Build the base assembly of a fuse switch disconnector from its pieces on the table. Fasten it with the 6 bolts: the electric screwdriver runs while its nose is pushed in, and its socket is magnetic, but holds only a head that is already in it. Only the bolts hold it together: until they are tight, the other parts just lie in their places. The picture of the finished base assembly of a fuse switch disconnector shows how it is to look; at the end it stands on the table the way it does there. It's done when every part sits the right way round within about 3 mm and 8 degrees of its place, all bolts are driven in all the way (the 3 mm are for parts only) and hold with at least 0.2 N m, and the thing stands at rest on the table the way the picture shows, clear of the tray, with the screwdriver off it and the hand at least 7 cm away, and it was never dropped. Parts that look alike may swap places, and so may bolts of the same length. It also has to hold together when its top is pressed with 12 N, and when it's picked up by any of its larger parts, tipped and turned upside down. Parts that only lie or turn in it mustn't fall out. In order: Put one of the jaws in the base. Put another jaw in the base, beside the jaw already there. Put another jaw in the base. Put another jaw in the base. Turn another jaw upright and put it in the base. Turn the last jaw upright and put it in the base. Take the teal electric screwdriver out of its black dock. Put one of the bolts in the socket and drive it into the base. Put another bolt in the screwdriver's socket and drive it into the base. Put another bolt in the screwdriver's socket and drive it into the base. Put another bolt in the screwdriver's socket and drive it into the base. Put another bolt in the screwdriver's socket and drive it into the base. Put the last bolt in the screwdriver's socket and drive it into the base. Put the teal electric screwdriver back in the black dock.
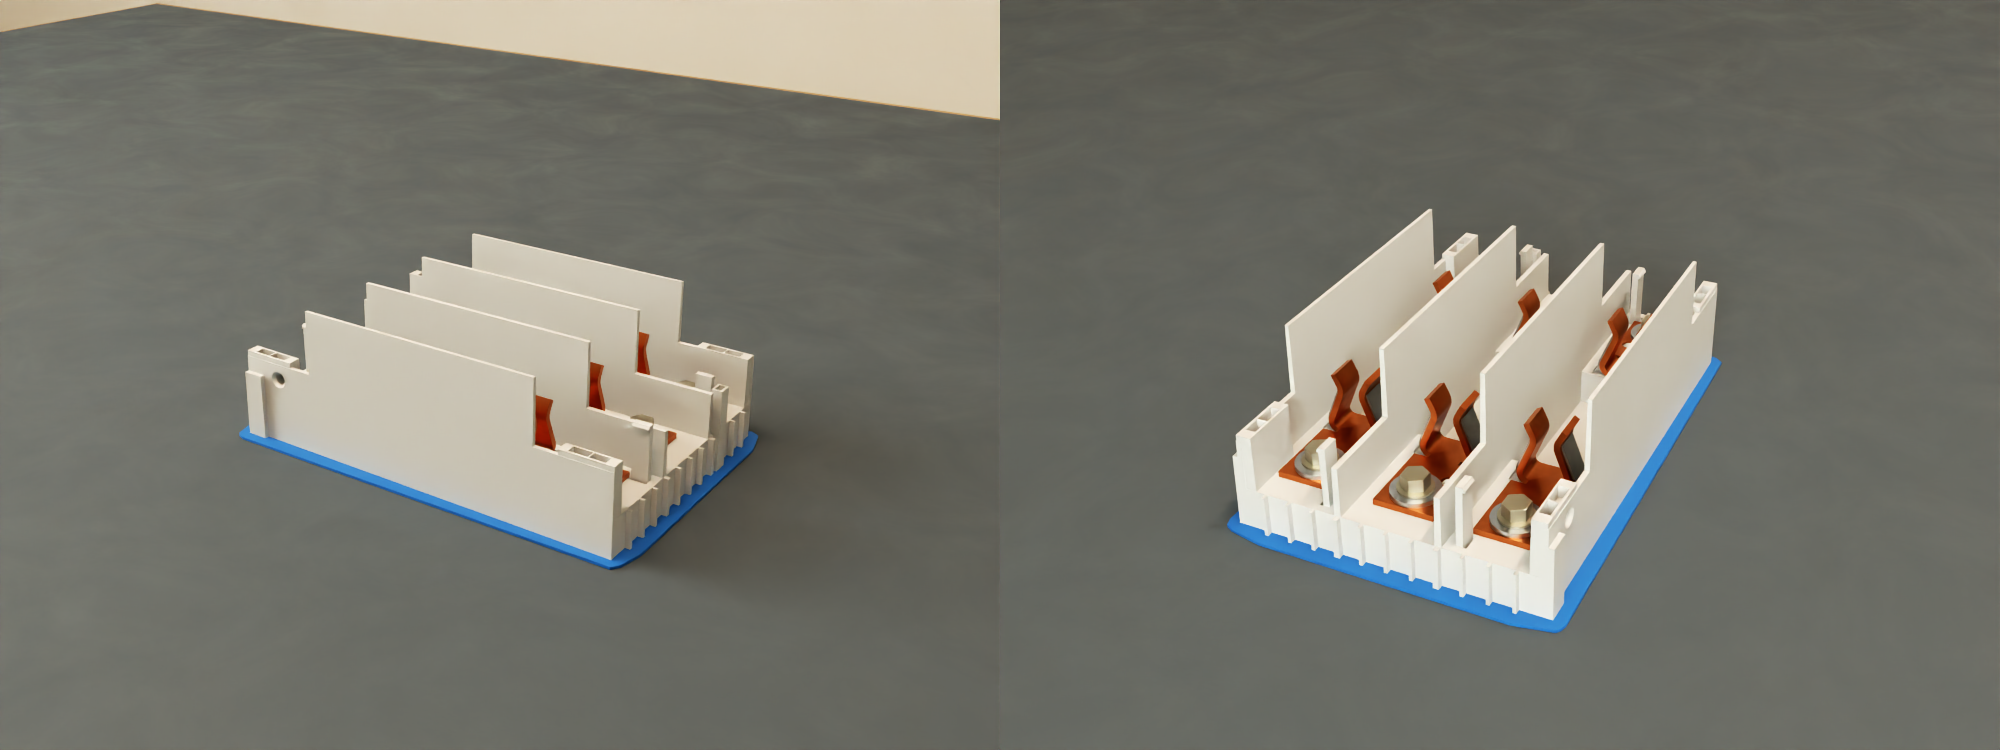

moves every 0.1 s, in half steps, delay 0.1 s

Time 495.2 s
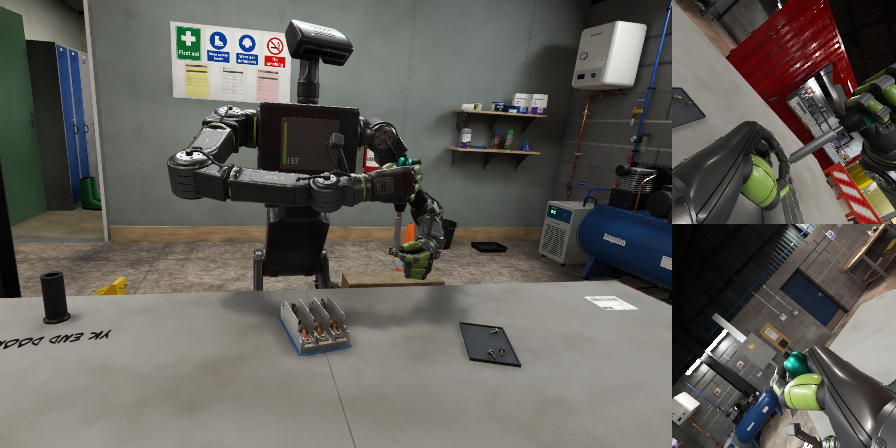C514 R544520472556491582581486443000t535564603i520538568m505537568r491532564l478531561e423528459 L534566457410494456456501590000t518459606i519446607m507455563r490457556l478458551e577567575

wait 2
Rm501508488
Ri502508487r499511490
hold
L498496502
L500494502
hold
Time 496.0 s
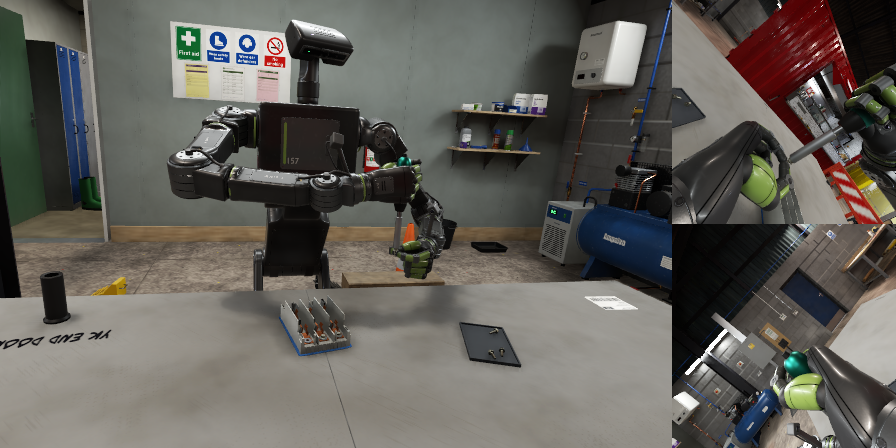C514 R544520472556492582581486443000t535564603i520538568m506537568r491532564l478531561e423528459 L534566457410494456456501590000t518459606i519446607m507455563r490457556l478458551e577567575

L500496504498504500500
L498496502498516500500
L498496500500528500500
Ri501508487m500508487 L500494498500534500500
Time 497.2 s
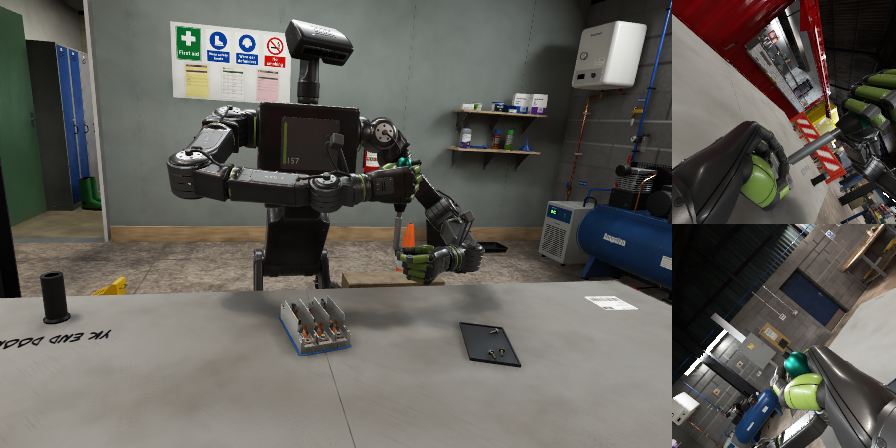C514 R544520471557491582581487443000t535564603i520538568m505537568r491532564l478531561e423528459 L534566458401494510510502599000t518459606i519447607m507455563r490457556l478458551e585562552

L496498500500534498500t502483489
L496498500500534498500
Rm500508487 L496498500498534500500
Ri501508487 L496498500498534500500t502483488i503515489
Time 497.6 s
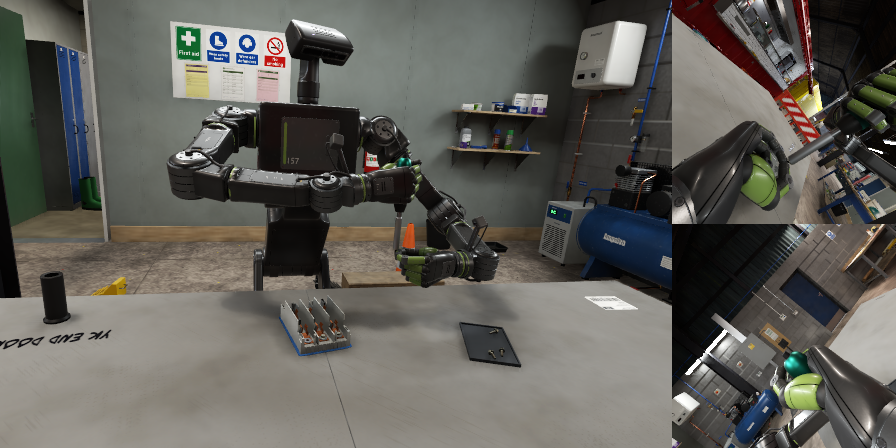C514 R544520471557491582581487443000t535564603i520538568m505537568r491532564l478531561e423528459 L534566458407494535535501594000t518457605i520449606m507455563r490457556l478458551e583560539

L496498500500534500500
L498498502500498500500
Rm501508487 Lt502483488i503516489
hold
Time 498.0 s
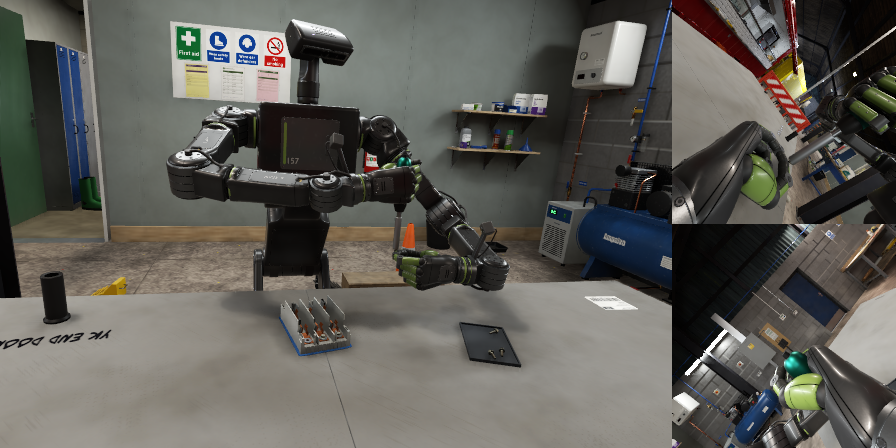C514 R544520471557491582581487443000t535564603i520538568m505537568r491532564l478531561e423528459 L534566458413493549549502587000t518457605i520449606m507455563r490457556l478458551e580559530

Lt502482487
Li504517488
Ri502508487
L496496502
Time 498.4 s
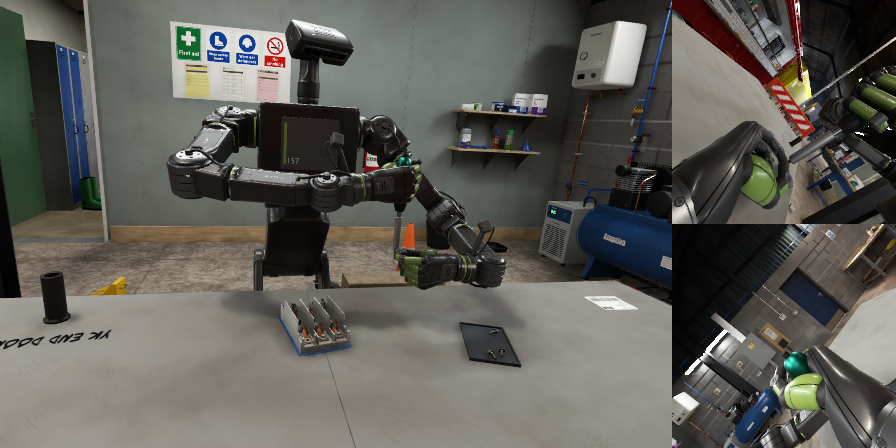C514 R544520471557491582581487443000t535564603i520538568m506537568r491532564l478531561e423528459 L534566458411493546546502589000t518457606i519449607m507455563r490457556l478458551e581559532

Lt502483488i503515489m500500501
L498498504t502484489r500501501l501500501
Rm500508488 Lt502487491i503512492m500500502r500501502
Lt500497496i500502497m500501506r500503503l501501503
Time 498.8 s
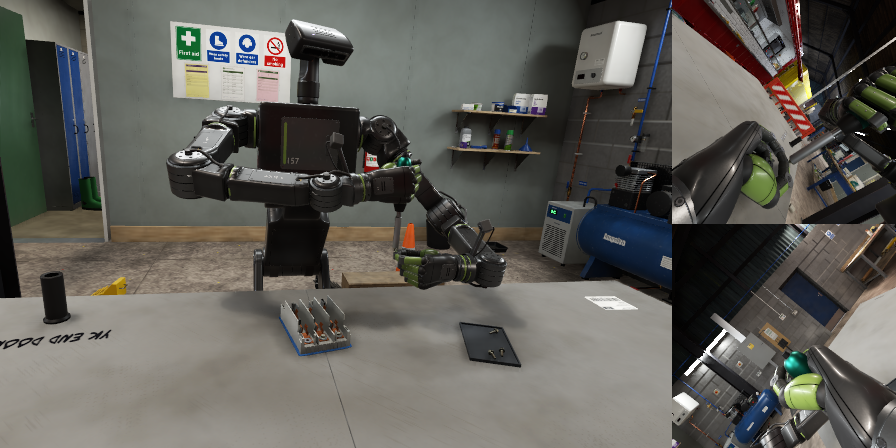C514 R544520472557491582581487443000t535564603i520538568m506537568r491532564l478531561e422528459 L534566458411493546546502589000t518457606i520449607m507455563r490457556l478458551e581559532

Lt499506500i499493500m499501509r500502505l500501505
Ri501508487 Lt500509501i499491501m499501505l500501504
Lt500508501m500500502r500500503
Lm500500502r500500502l500500502
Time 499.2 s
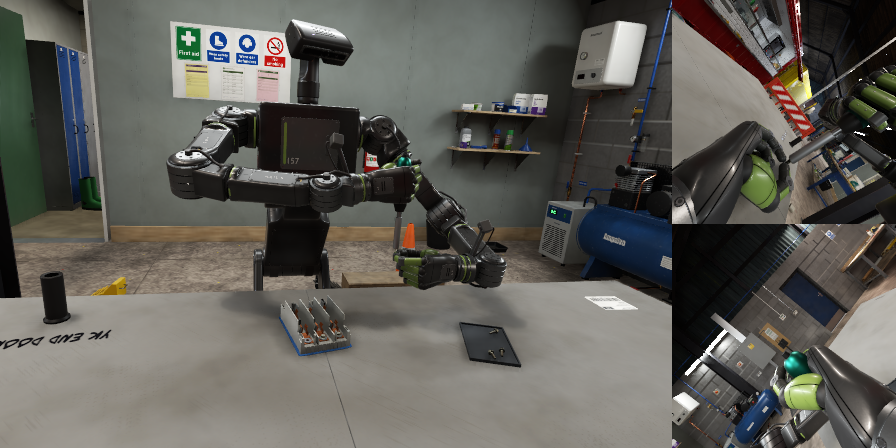C514 R544520471557491582581487443000t535564603i520538568m506537568r491532564l478531561e423528459 L534566458411493546546502589000t518463607i519442608m506457571r490460561l478460556e581559532

Lt500502500r500500502
Lt500502500i500498500r500500502l500500502
Rm499508488 Lt499504501i499496500m500500502r500500502
Lt499504500r500500503l501501502
Lt500503500r500500502
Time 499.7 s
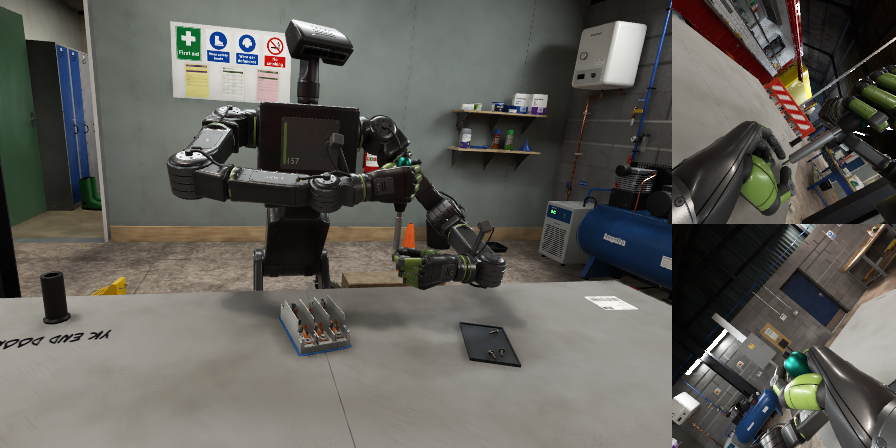C514 R544520471556491582581486443000t535564603i520538568m505537568r491532564l478531561e423528459 L534566458411493546546502589006t518468607i518438608m506457574r490460564l478460558e581559532

hold
Ri500508487 L500496500
Rr498511491 L504498496
L513498493
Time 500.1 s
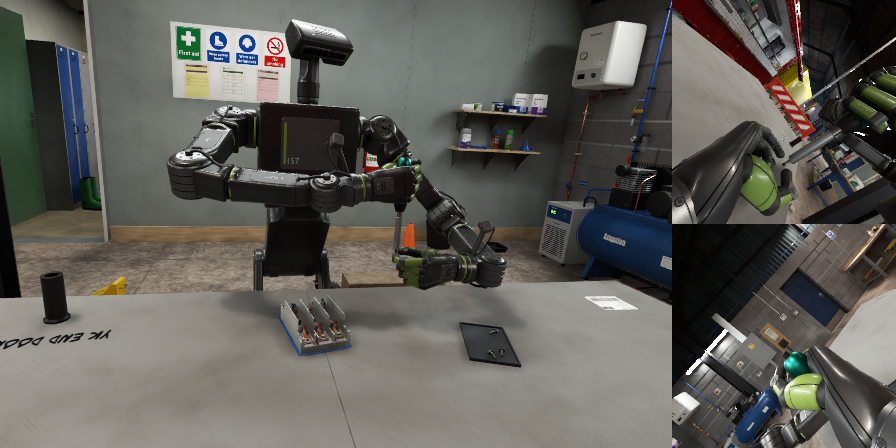C514 R544520472556491582581486443000t535564603i520538568m505537568r491532564l478531561e423528459 L535566458411493546546502589008t518470607i518436608m506457574r490460566l479461560e581559532

Rm500508487 L521498490
L532500483
Ri501508487r499511490 L540500478
Rm501508487 L538498481
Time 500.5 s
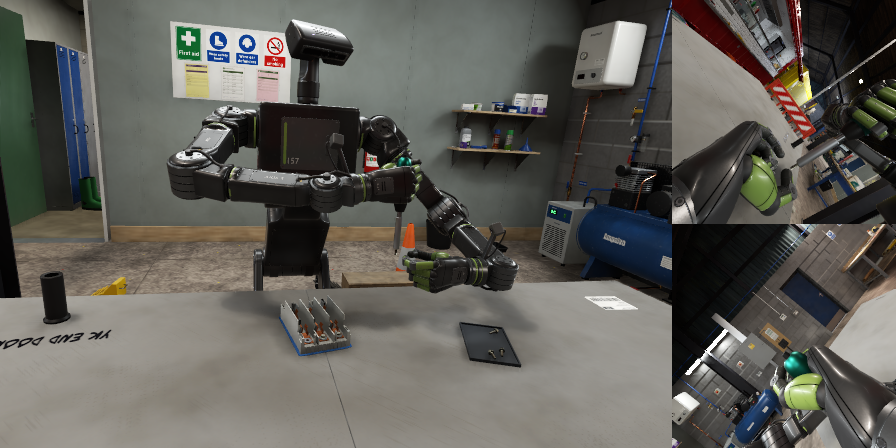C514 R544520472556491582581486443000t535564603i520538568m505537568r490532564l478531561e423528459 L541566454411493546546502589008t518470607i518436608m506457574r490460566l479461560e581558528

L527498488
L512498495
L502496500
hold
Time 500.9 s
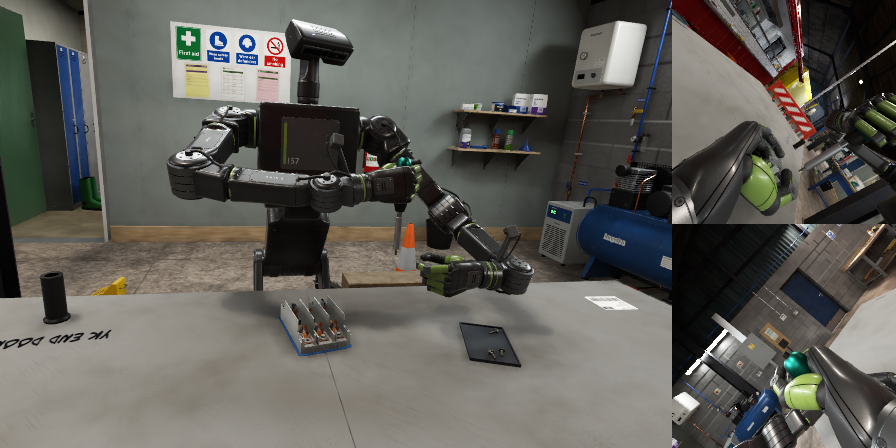C514 R544520471556491582581486443000t535564603i520538568m506537568r491532564l478531561e423528459 L546567452411493546546502589008t518470607i518436608m506457574r490460566l479461560e580555522

Ri502508487
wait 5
Rm500508488
hold
Ri501508487
hold
hold
hold
hold
Rm499508487
hold
hold
hold
Rr499511489
Ri500508487
Rm500508488
hold
hold
Rr499511490
Rm501508487
Ri501508487
hold
hold
hold
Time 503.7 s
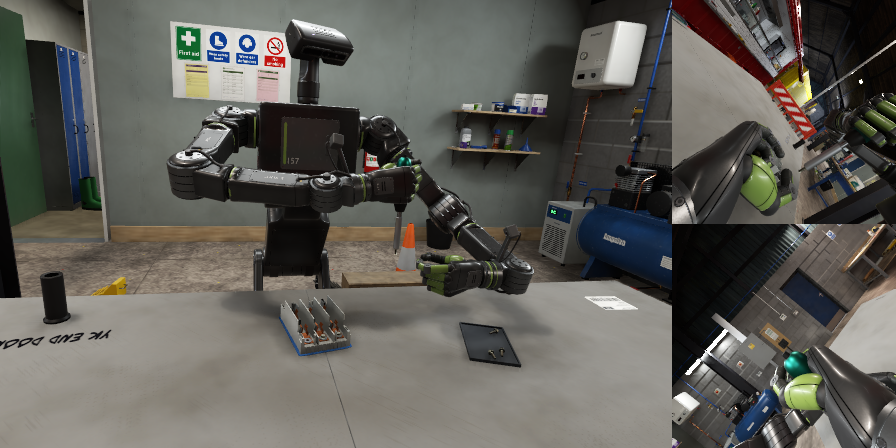C514 R544520471556491582581486443000t535564603i520538568m506537568r491532563l479531561e423528459 L546566452411493546546502589008t518470607i518436608m506457574r490460566l479461560e580554522

hold
Rl500511488
Ri502508487
hold
Rm500508488
Rr498511490
hold
hold
hold
hold
Ri501508488l499511488
hold
hold
Rm499508487
hold
hold
Rr499511490
Ri501508487
hold
hold
Rm500508488
Rl499511487
hold
hold
Rm501508487
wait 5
Ri500508487
hold
hold
Ri501508487m500508488
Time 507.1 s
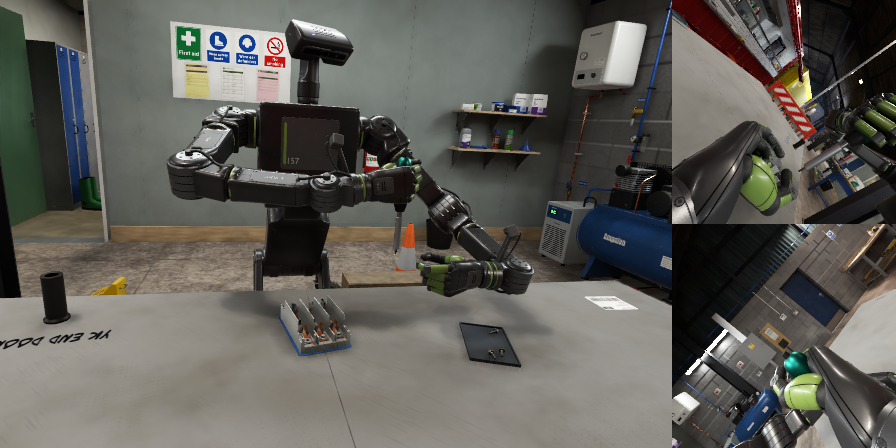C514 R544520472556491582581486443000t535564603i520538568m506537568r491532563l478531561e423528459 L546566452411493546546502589008t518470607i518436608m506457574r490460566l479461560e580554522

hold
hold
hold
Rr499511491
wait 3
Rr499511490
hold
Rm499508487
Lt500503504i499496505
Lt500514514i497483515
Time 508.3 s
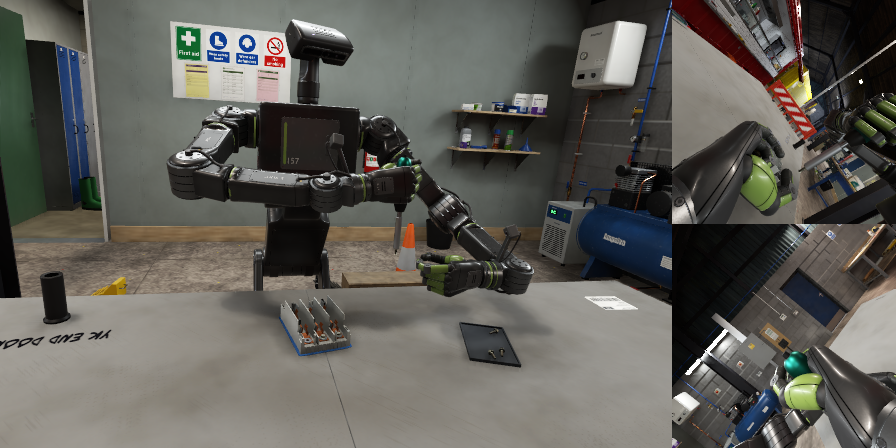C514 R544520471556491582581486443000t535564603i520538568m505537568r491532564l478531561e423528459 L546566452411493546546502589009t518471607i517436610m506457574r490460566l479461560e580554522

Ri502508487 Lt501530517i496468516
Lt500533512i499465508
Lt498528503
Rm500508488 Lt497515499i502489498
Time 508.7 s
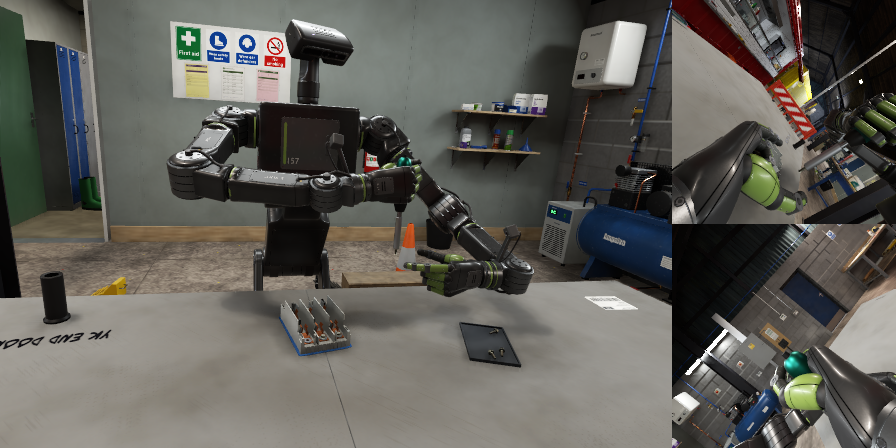C514 R544520472556491582581486443000t535564603i520538568m505537568r491532564l478531561e423528459 L546566452411493546546502589058t518502625i514400625m506457574r490460566l479461560e580554522

Ri501508487
Li500499500
hold
R494498499500500502500m501508487 L500498502500498498500t500491501i500516502
R487500491r498511490 L504500500503494492500t500489501i500518502
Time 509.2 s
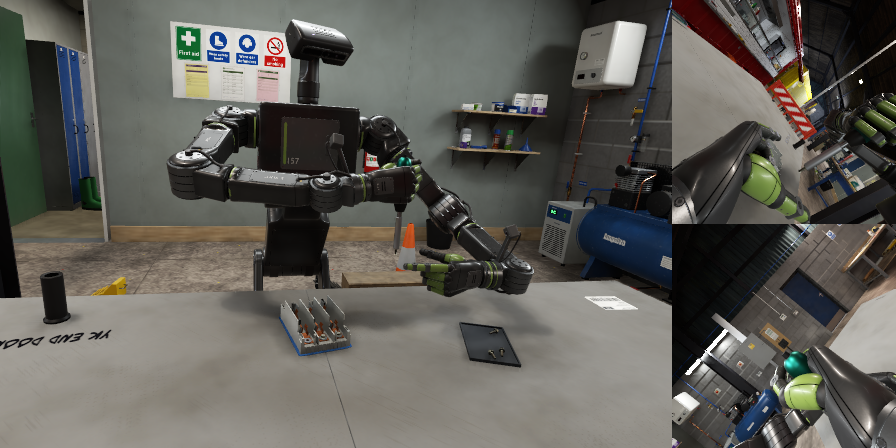C514 R543520471557491582581487443000t535564603i520538568m505537568r491532564l478531561e422528459 L547566452411494545545502589068t515510624i515398625m506457574r490460566l479461560e580554522

R478504478502500502500 L510504497505488484500t500486501i500515501
R465512463504500504500 L519508492508482477500t500488500i500511500
R452518451504500504500 L527510488511476469500t500488500i500511500
R445522445504500504500 L534512485514472461500t500487500i500511500
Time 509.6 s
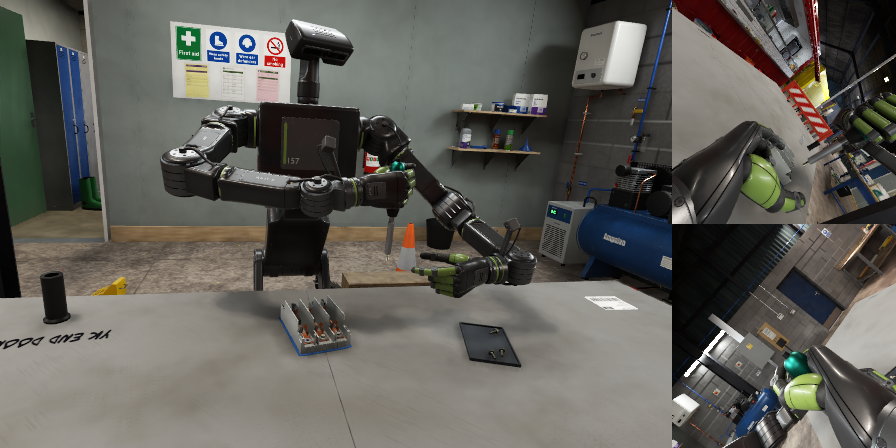C514 R537523464557490582581490442000t535564603i520538568m506537568r491532564l478531561e417527459 L551569449406506534533490594041t515493624i515418626m506457574r490460566l479461560e586553528

R441524438505500507500 L537514485516468455500t500488500i500511500e548464545
R439522438505500507500 L537514485516466455500t500490500i500512500
R437520440505498507500m500508488 L535514485516466455500t500491500i500513500
R437524440505498507500 L534512483516466455500t499491500i500512500
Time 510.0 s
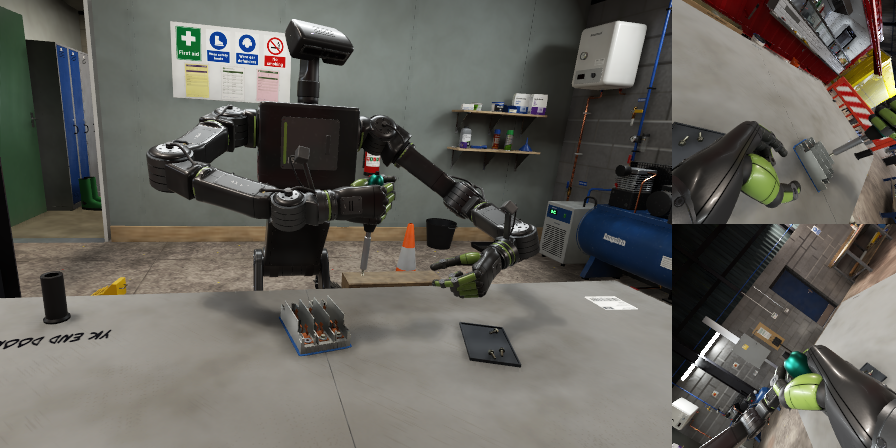C514 R526528452557489581581496442000t535564603i520538568m506537568r491532564l478531561e412525459 L558573446406531516508473596023t515481625i515430626m506457574r490460566l479461560e593547536

R437524440505500507500 L536510483514466455500t500490500i500506500
R441524440505500507500r499511490 L534512483514468455500t500489500i500504500
R443524441505500507500 L532514481516468455500t501493498i502510497m500500499r500500499
R449528445505498507500 L532514479516466455500t502480493i504523491m500500497r500500497l500500498
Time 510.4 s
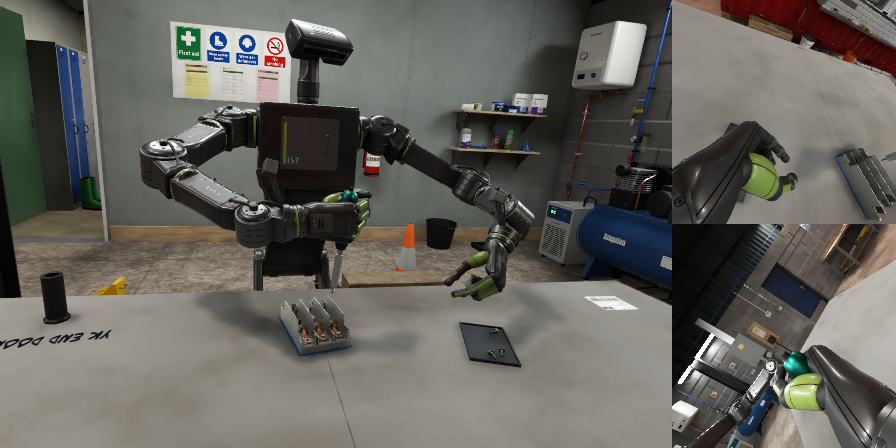C514 R513534438558488581581503442000t535564603i520538568m506537568r491532564l478531561e408524460 L567578441420560500474465590007t515470625i515439626m506457574r490460566l479461560e600538540

R456534456504498504500 L534514481516466455500t503470486i506531483l500500497
R467538471502500502500m499508488l498511487 L534514481516468455500t502477490i504521489m500500497r500500497
R477542484 L532514479516468455500t502482492i503515492m500500497r500500497l501500497
R488542495 L530514479516466455500t502484493i502513493m500500497r500500497
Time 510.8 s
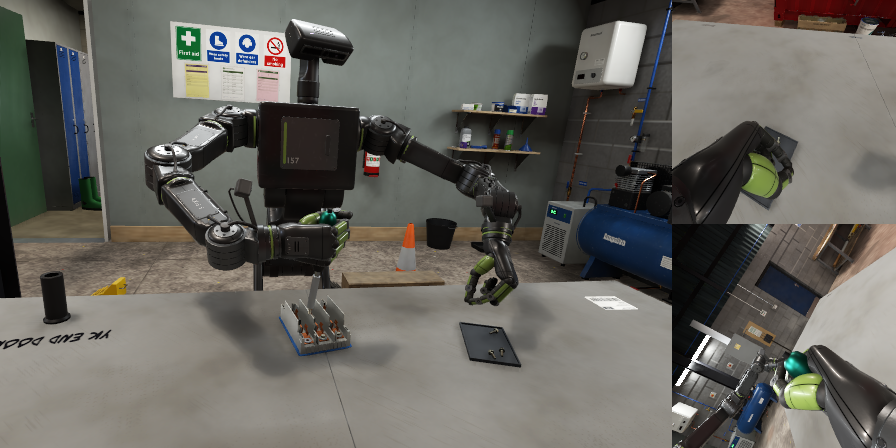C514 R505542429558487580581507442000t535564603i520538568m505537568r491532563l478531561e410526460 L576582436444583492442469575000t515461621i518452621m506457571r490460563l479461557e601533536

R494538501i500508487l499511487 L530516479516466455500t500505503i498488504m500500502r500500502l500500502
R495532506500500502500 L530518479516466453500m500500505l500500504
R497524506 L530518479516468455500r500501503
R497518506i501508487 L526518480516470461500t500503501r500500502l500500502
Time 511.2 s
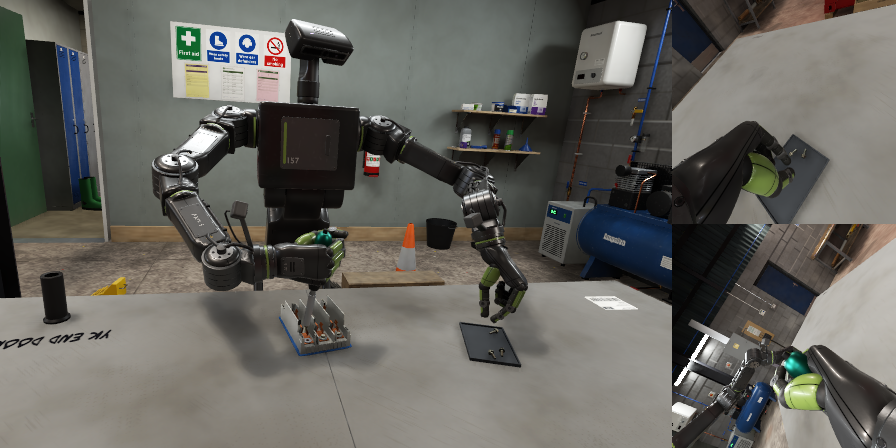C514 R504550428558487580581507442000t535564603i520538568m505537568r491532563l478531561e413531461 L584587431476597493418484555000t515465624i516442625m506457573r490460564l479461558e596533525

R498512504m500508488 L520514484513476467500r500500502e459502440
R498508502l500511487 L511510491508484477500
L506506497505490484500
R500498504 L502502500
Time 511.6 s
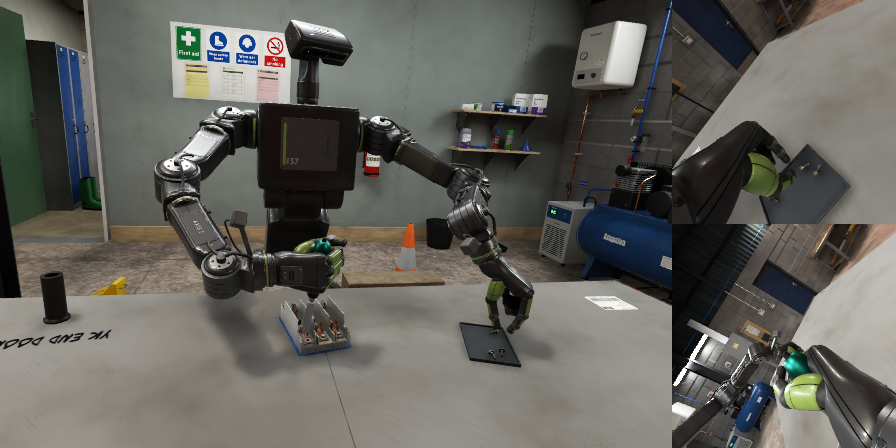C514 R504554428558487580581508442000t535564603i520538568m505537568r491532563l478531561e415533461 L590590428499600499408499540003t515466624i516440626m506457574r490460566l479461560e587534513

Rm501508488
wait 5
Ri502508487
hold
hold
Ri501508487m500508487
hold
hold
Rm499508488
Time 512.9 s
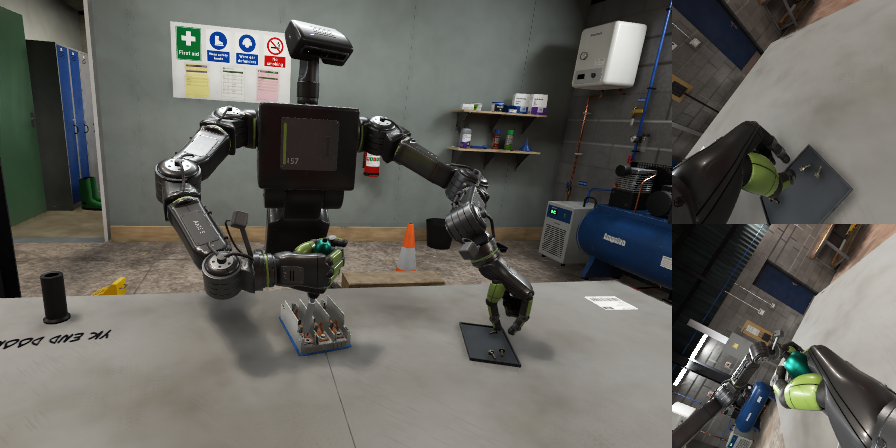C514 R504554429558487580581508442000t535564603i520538568m505537568r491532563l478531561e415533461 L590590428500600499408500540003t515466624i516440626m506457574r490460566l479461560e587534512

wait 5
Rm500508488
hold
R500498504
R501498506498498498500
R501500508
hold
R498500504
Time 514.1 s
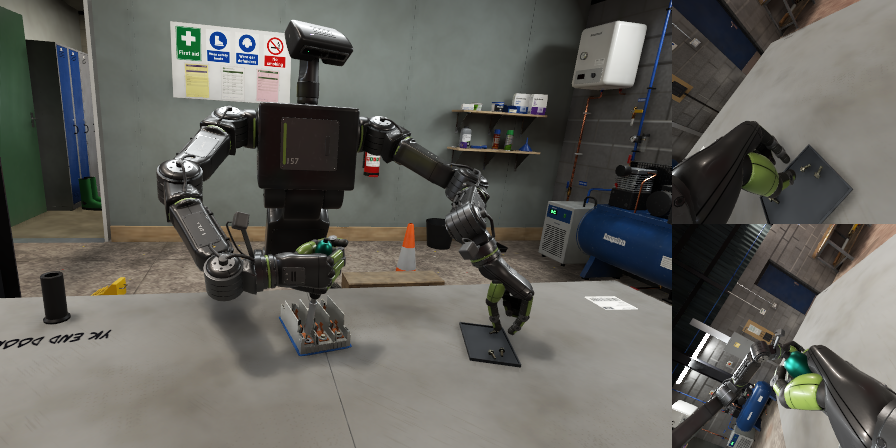C514 R504554429557486581582506443000t535564603i520538568m505537568r491532563l478531561e416534462 L590590428500600499408500540003t515466624i516440626m506457574r490460566l479461560e587534512

R498498502
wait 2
Rm501508488
hold
Ri500508487
R500498502m500508488
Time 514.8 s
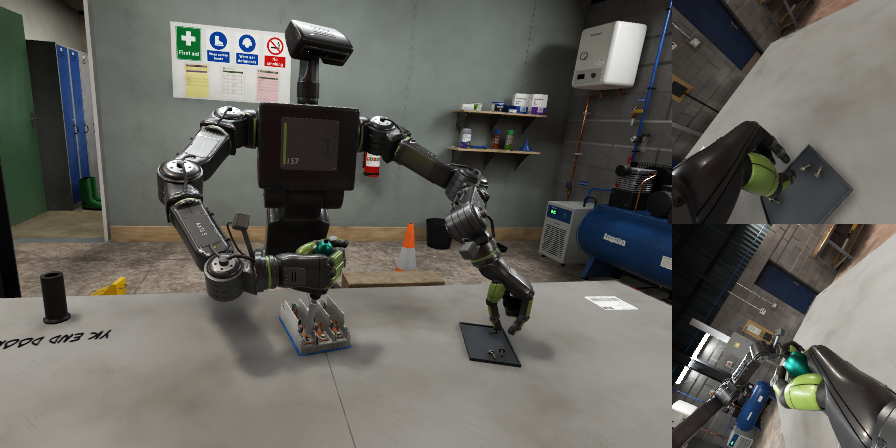C514 R504554429557486581582506443000t535564603i520538568m506537568r491532563l478531561e416534462 L590590428500600499408500540003t515466624i516440626m506457574r490460566l479461560e587534512

R500498500
R500498500i501508487
R500498500
R500498500
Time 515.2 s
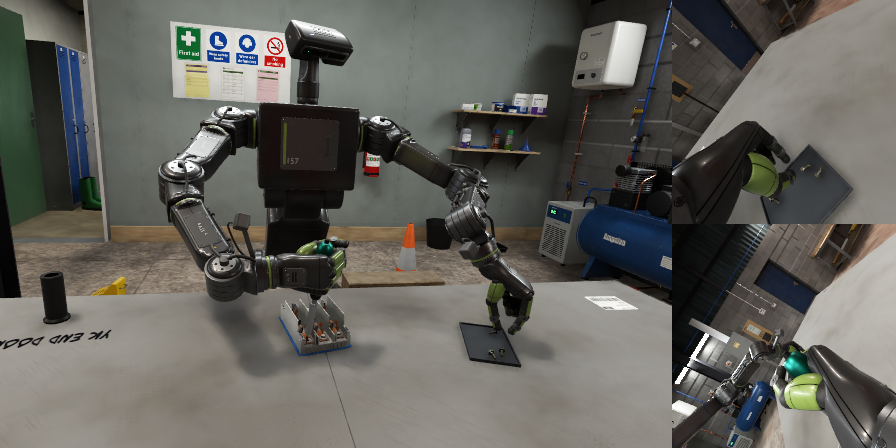C514 R505554429557487581582507443000t535564603i520538568m506537568r491532563l478531561e416534461 L590590428500600499408500540003t515466624i516440626m506457574r490460566l479461560e587534512

R500498500
R500498500
hold
R502498502
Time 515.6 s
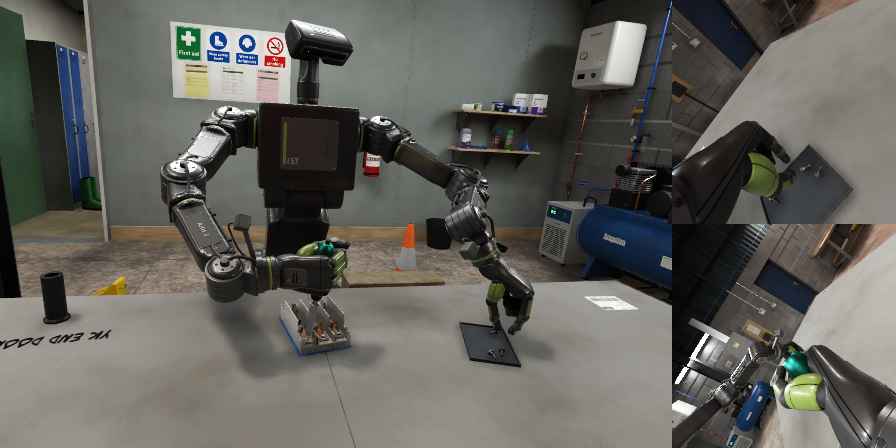C514 R505555428557487581582507443000t535564603i520538568m506537568r491532563l478531561e418534461 L590590428499600499408500540003t515466624i516440626m506457574r490460566l479461560e587534512

R502496500
L500496502500498500500
R495494506496500496500m499508488
R489494513491502493500l499511488
